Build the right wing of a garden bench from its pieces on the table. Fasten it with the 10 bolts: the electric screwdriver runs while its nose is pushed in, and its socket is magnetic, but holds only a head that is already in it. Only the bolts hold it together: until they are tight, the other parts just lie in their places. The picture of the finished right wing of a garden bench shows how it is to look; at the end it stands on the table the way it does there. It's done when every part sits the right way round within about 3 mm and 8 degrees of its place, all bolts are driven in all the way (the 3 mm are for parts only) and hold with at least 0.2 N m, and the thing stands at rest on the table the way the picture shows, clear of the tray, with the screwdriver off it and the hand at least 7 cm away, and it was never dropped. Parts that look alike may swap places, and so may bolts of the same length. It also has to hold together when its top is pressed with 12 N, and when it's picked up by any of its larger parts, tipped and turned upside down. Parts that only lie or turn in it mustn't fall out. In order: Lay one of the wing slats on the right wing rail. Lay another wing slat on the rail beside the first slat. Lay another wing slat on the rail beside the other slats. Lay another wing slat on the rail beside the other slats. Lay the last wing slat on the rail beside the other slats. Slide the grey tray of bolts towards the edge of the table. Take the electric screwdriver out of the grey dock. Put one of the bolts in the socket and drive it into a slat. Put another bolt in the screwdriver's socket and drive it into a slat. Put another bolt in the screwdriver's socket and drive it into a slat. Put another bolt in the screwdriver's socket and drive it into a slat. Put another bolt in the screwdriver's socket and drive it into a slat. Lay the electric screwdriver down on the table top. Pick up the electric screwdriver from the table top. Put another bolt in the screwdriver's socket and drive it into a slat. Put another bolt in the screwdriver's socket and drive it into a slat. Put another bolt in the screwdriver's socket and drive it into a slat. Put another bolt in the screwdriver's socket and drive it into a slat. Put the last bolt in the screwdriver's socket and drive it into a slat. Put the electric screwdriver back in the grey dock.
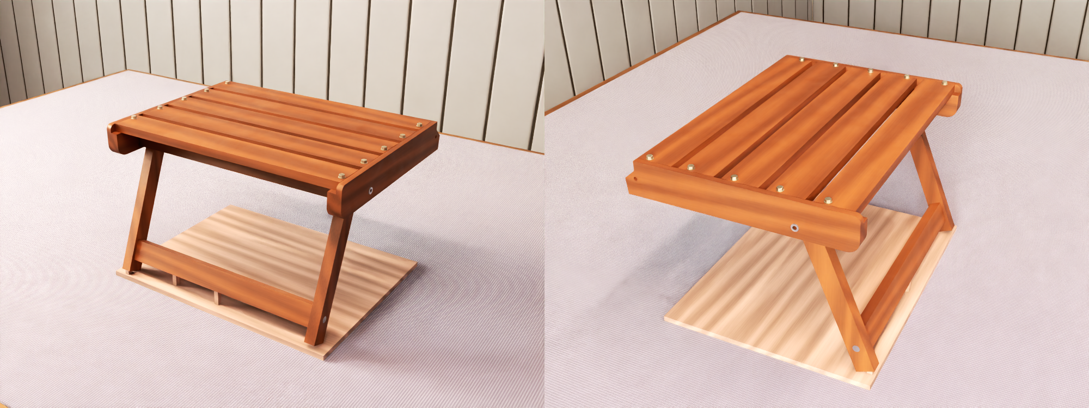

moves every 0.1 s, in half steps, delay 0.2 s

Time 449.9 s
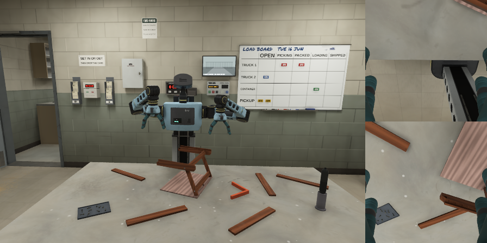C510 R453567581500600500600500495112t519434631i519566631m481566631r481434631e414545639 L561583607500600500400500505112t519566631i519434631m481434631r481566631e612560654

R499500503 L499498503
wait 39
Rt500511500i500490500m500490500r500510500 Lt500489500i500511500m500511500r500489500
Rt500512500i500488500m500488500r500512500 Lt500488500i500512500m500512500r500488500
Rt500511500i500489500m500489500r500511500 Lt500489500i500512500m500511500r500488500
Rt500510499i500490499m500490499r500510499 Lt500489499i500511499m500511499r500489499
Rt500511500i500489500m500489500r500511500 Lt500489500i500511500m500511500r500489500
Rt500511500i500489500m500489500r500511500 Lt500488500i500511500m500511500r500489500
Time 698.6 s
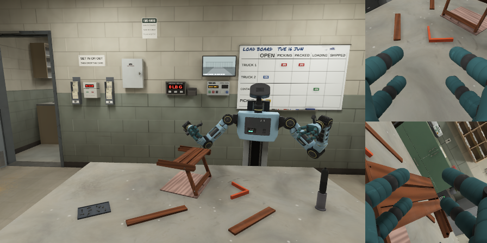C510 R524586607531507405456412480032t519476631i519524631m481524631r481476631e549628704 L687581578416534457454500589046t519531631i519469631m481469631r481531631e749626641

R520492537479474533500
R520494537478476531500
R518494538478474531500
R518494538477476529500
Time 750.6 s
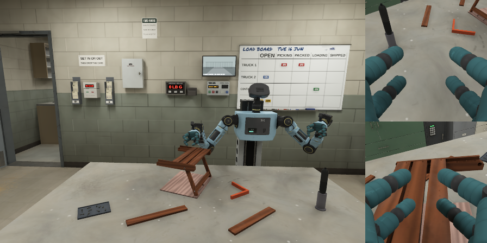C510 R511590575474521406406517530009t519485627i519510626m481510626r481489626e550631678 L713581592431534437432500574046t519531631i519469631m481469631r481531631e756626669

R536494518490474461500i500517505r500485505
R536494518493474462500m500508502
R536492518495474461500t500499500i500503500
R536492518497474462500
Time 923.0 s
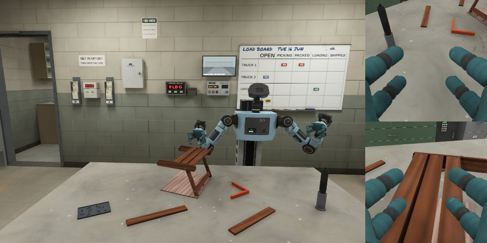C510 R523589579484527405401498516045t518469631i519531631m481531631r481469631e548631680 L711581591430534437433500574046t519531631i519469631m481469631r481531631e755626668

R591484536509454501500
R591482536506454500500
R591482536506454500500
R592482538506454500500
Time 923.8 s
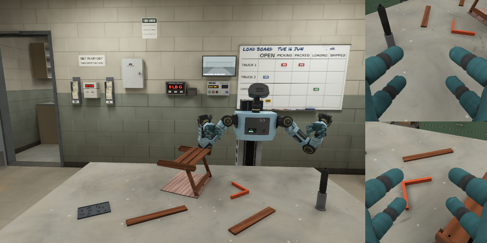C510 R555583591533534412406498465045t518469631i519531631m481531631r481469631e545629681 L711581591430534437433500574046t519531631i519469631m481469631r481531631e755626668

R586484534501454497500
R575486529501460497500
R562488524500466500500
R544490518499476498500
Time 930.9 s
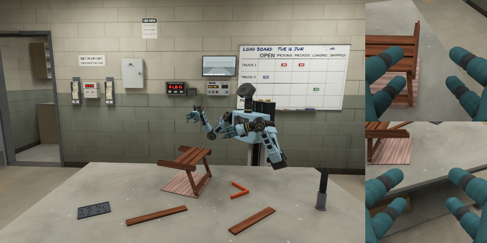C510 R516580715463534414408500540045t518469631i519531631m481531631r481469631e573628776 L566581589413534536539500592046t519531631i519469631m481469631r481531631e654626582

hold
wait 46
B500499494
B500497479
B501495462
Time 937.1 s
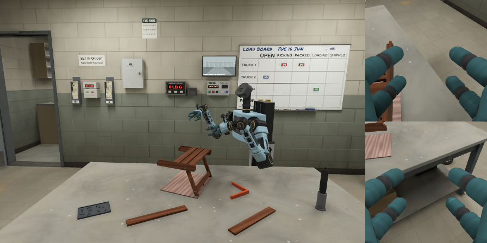C510 R521580741448534422417500555045t518469631i519531631m481531631r481469631e588628790 L547581608421534551555500584046t519531631i519469631m481469631r481531631e632626585

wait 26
L504502494500498500500
L507504486500496500500
L513512469500492500500
L518518449500486500500
L524526427500480500500
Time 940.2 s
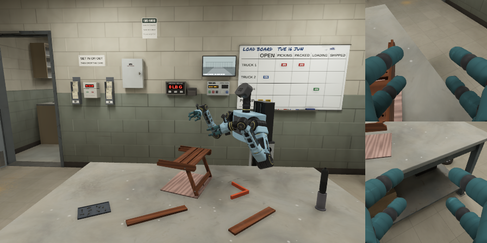C510 R521580741448534422417500555045t518469631i519531631m481531631r481469631e588628790 L548582605420534550553500585046t519531631i519469631m481469631r481531631e634627586

L529532410497474499500
L533538397497470499500
L536540394497468499500
L535542392497468499500
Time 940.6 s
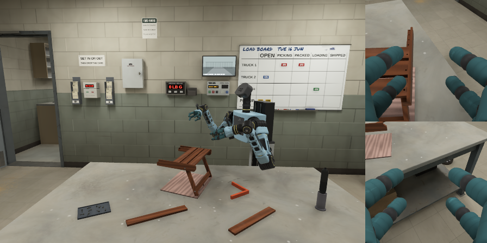C510 R521580741448534422417500555045t518469631i519531631m481531631r481469631e588628790 L552587591414534539541500591046t519531631i519469631m481469631r481531631e639630590

L535542392497468497500
L534542390498468496500
L536542390499468498500
L539544391498468501500
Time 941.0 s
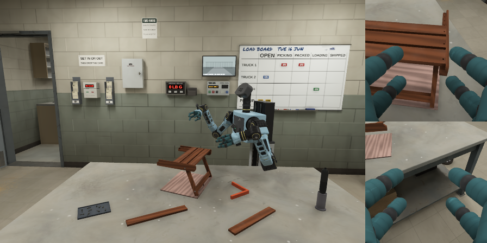C510 R521580741448534422417500555045t518469631i519531631m481531631r481469631e588628790 L558594572409535522524501597046t519531631i519469631m481469631r481531631e644633594

L539544391498468501500
L537542391498468501500
L536542390498468501500
L536544390499468503500
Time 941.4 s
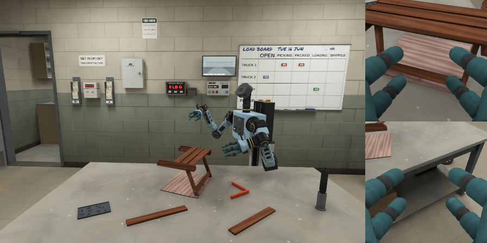C510 R521580741448534422417500555045t518469631i519531631m481531631r481469631e588628790 L564602553406535506506501600046t519531631i519469631m481469631r481531631e646634596

L536544390499468503500
L534544390499466503500
L535542392499468503500
L535542392497468503500
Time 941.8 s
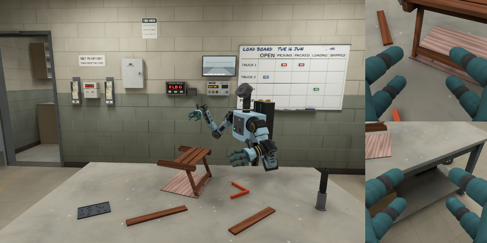C510 R521580741448534422417500555045t518469631i519531631m481531631r481469631e588628790 L570609533406533489489501599046t519531631i519469631m481469631r481531631e647635597

L535542392497468503500
L533540391498466505500
L534540390498466505500
L534540390498466505500
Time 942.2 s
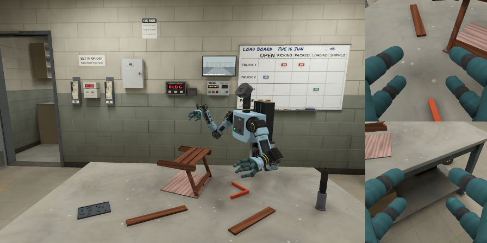C510 R521580741448534422417500555045t518469631i519531631m481531631r481469631e588628790 L576617515409531472471501596046t519531631i519469631m481469631r481531631e645634595

L536540390498468505500
L533540393498468505500
L530544396498468505500
L524548408498472505500
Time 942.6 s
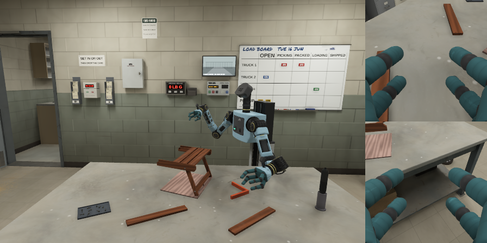C510 R521580741448534422417500555045t518469631i519531631m481531631r481469631e588628790 L582624495414527457455500589046t519531631i519469631m481469631r481531631e642631591

L515556422497476503500
L504558442499484503500
L497556462498488501500
L493546477
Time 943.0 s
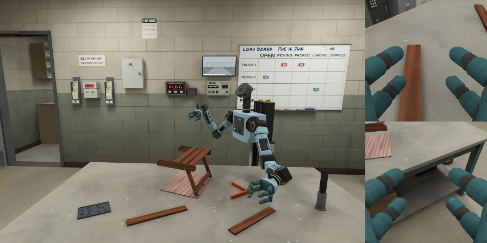C510 R521580741448534422417500555045t518469631i519531631m481531631r481469631e588628790 L585633481420525445444500583046t519531631i519469631m481469631r481531631e638627586

L493534488
L493520494
L497508499
hold
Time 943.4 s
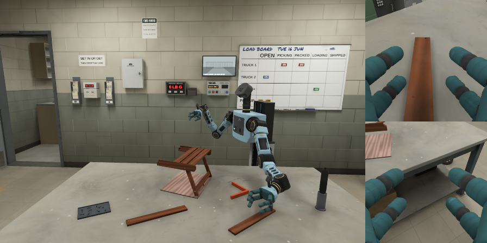C510 R521580740448534422417500555045t518469631i519531631m481531631r481469631e588628790 L583640478421524443441500581046t519531631i519469631m481469631r481531631e635626585

hold
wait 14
L503500501
L503502501
L506508500
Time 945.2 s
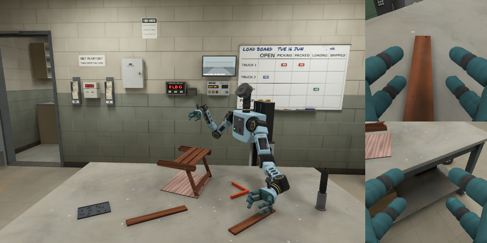C510 R521580741448534422417500555045t518469631i519531631m481531631r481469631e588628790 L583640477422524443441500581046t519531631i519469631m481469631r481531631e635626585

L510516498
L512524497500502500500
L512528497
L510528498
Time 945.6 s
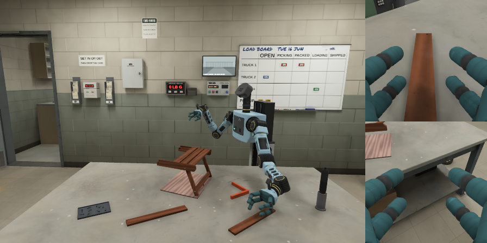C510 R521580741448534422417500555045t518469631i519531631m481531631r481469631e588628790 L584643477421524443441500581046t519531631i519469631m481469631r481531631e635625584

L506526500
L504522500
L503514501
L503508501
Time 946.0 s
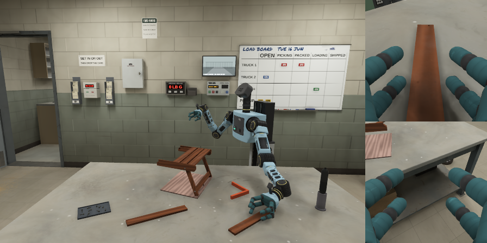C510 R521580741448534422417500555045t518469631i519531631m481531631r481469631e588628790 L585648477421524444442500581046t519531631i519469631m481469631r481531631e634624583

hold
hold
hold
hold
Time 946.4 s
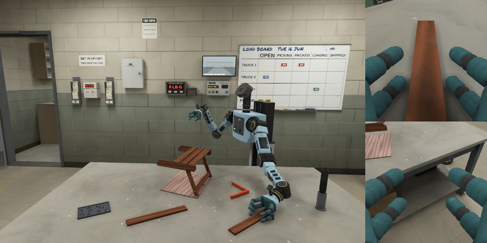C510 R521580741448534422417500555045t518469631i519531631m481531631r481469631e588628790 L586649476421525444442500581046t519531631i519469631m481469631r481531631e634623583

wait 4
Lr500500499
hold
L501500502
L501502502
L501504502
L501504502
L501506502
L501508502r500501501
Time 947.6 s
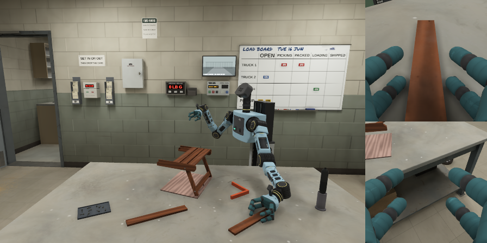C510 R521580741448534422417500555045t518469631i519531631m481531631r481469631e588628790 L586649477421524444442500581046t519531631i519469631m481469631r481531630e634623583

hold
L503506501t500496500i500504500m500503501r500498501
L500506500502500499500t500488500i500512500m500512501r500489501
Lt500488500i500512500m500512500r500488500
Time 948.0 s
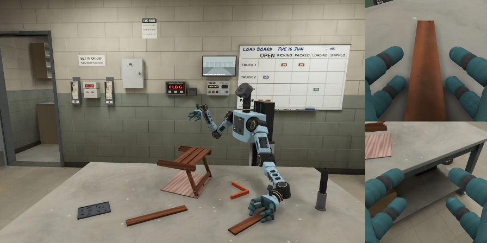C510 R521580741448534422417500555045t518469631i519531631m481531631r481469631e588628790 L586649477421524444442500581045t519531631i519469631m481469631r481530631e634623583

L500506500t500488500i500512500m500513500r500487500
Lt500494500i500506500m500508499r500493499
Lt500498499i500503499m500506498r500495498
Lt500495497i500510496m500515495r500486495
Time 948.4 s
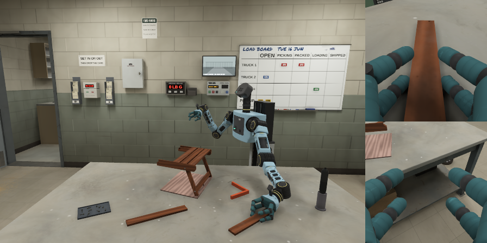C510 R521580741448534422417500555045t518469631i519531631m481531631r481469631e588628790 L586649477421524443442500581019t519517631i519482631m481474633r481525632e634623583

Lt500490495i500518492m500524491r500477491
Lt500486494i500522489m500529488r500471488
Lt500487494i500520489m500533486r500468486
Lt500493497i500511494m500531487r500470487
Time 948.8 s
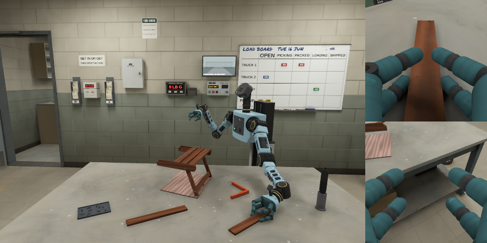C510 R521580741448534422417500555045t518469631i519531631m481531631r481469631e588628790 L586649476421524443442500581000t519509627i519496626m481475631r481523631e634623583

Lt500495498i500508496m500529488r500472488
Lt500496498i500507497m500528489r500473489
Li500506497m500527490r500475490
Lt500497498i500505497m500526490
Lt500497499i500505498m500525491r500476491
hold
Lt500496499i500506497m500526490r500475490
Li500505497
Lm500525491r500476491
Lt500497499i500504498m500524492r500477492
Lt500498499i500503498m500523492r500478492
hold
Lm500522492r500479492
Lt500498499
Li500503499
Lm500523492r500478492
hold
Li500504498
hold
hold
Li500503498
hold
hold
hold
Li500504499
hold
Li500504499r500477492
Li500504498r500478492
hold
Li500503498
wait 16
Le486500502
hold
hold
